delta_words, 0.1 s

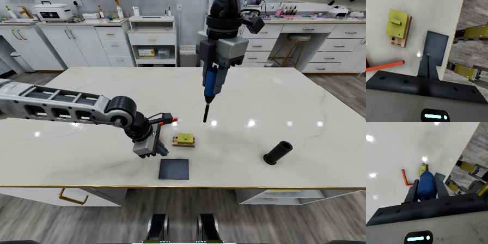R 82 190 312, 0 100 0, 53 0 -85, 37. L -69 396 213, 38 93 -1, -1 -1 -100, 2. Base. Head 0 48. Camera 1241, 0 74 67, 100 0 0

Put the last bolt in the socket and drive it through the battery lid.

R left 5 up 2 near 1 close 10 L away 17 cw 1 tipright 9 close 1 B500500500 E500500
